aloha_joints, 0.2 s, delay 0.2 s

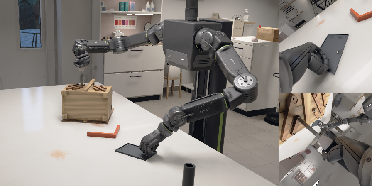R joints 51 57 -50 88 -41 55 14, 583 -191 287, 78 60 -17, -62 76 -18, 0, tips 13 39 102, 17 47 104, 5 28 97, -11 39 103, -24 40 91. L joints 7 63 -36 99 58 -31 19, 454 316 5, -4 -22 -97, -99 17 0, 0, tips 16 -34 90, 16 -45 91, 6 -37 56, -9 -35 49, -18 -34 45. Torso joints 740. Base. Camera 1152 1483 622, -47 -84 -26, -88 48 4
[0.123, 1.102, -0.628, 1.730, 1.016, -0.540, 0.337, 0.00, 0.016, -0.034, 0.090, 0.016, -0.045, 0.091, 0.006, -0.037, 0.056, -0.009, -0.035, 0.049, -0.018, -0.034, 0.045, 0.883, 1.000, -0.874, 1.544, -0.720, 0.954, 0.237, 0.00, 0.013, 0.039, 0.102, 0.017, 0.047, 0.104, 0.005, 0.028, 0.097, -0.011, 0.039, 0.103, -0.024, 0.040, 0.091, 0.740, 0.000, 0.000, 0.000]

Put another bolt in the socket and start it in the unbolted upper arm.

[0.122, 1.118, -0.619, 1.754, 1.018, -0.551, 0.353, 0.00, 0.016, -0.039, 0.088, 0.017, -0.042, 0.089, 0.006, -0.038, 0.053, -0.009, -0.036, 0.048, -0.018, -0.035, 0.043, 0.886, 1.001, -0.876, 1.546, -0.722, 0.955, 0.244, 0.00, 0.011, 0.050, 0.097, 0.016, 0.038, 0.100, 0.005, 0.026, 0.096, -0.011, 0.039, 0.103, -0.022, 0.038, 0.091, 0.740, 0.000, 0.000, 0.000]
